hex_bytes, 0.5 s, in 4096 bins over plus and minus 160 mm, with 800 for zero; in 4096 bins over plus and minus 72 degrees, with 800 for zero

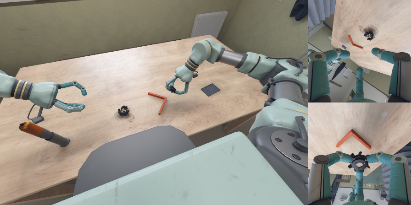R 98 454 406, -47 87 -16, -3 -19 -98, 38, tips 0 -28 133, 24 14 132, -23 13 133. L -296 373 265, 67 70 23, -72 69 0, 56, tips 0 41 143, 29 -17 135, -29 -17 135. Base. Camera 1348, 0 82 57, 100 0 0

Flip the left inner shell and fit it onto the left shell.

2ABA7881272F5D5796D538008008008008008008008008007715457A3A1A738917E5C80072F7B67148867778F188F76B800800800
